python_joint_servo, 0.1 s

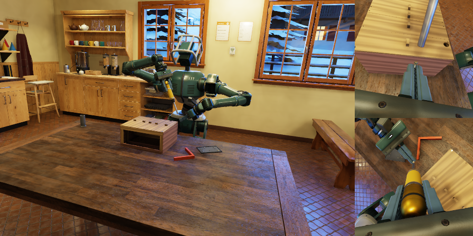R joints 111 31 -82 100 -65 78 20, 424 -8 1151, 8 44 -89, 81 -55 -20, 31. L joints 77 53 -83 99 -50 60 -69, 442 98 964, -14 -79 -60, -98 17 0, 2. Torso joints 377. Base. Camera 1799 502 1369, -92 -29 -27, -32 95 5
right.servo_j([1.944, 0.537, -1.438, 1.745, -1.135, 1.363, 0.342])
right.gripper.move(0.031)
left.servo_j([1.338, 0.919, -1.457, 1.726, -0.879, 1.052, -1.202])
left.gripper.move(0.002)
torso.move(0.377)
base.move(0.000, 0.000, 0.000)

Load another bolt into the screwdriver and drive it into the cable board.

right.servo_j([1.923, 0.524, -1.452, 1.759, -1.162, 1.332, 0.356])
right.gripper.move(0.000)
left.servo_j([1.338, 0.920, -1.457, 1.727, -0.880, 1.051, -1.201])
left.gripper.move(0.000)
